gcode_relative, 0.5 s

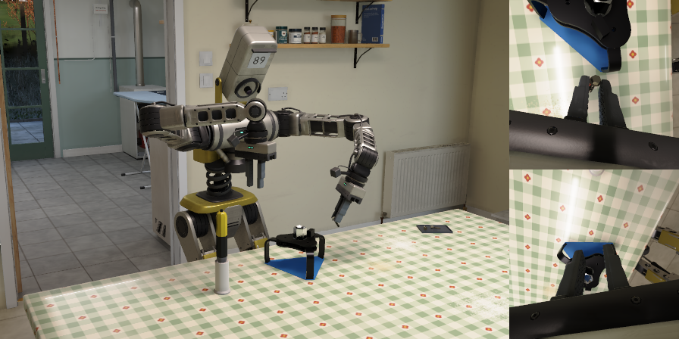R 438 -240 297, 0 0 -100, -95 -31 0, 24. L 493 51 150, -22 -34 -91, -88 46 4, 14. Base. Camera 1661 -1254 703, -75 62 -23, 64 77 0

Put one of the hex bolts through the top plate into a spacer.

T2 G91 G1 X-0.9 Y-102.8 Z10.0 A-7.3 B4.6 C1.5 S0.0
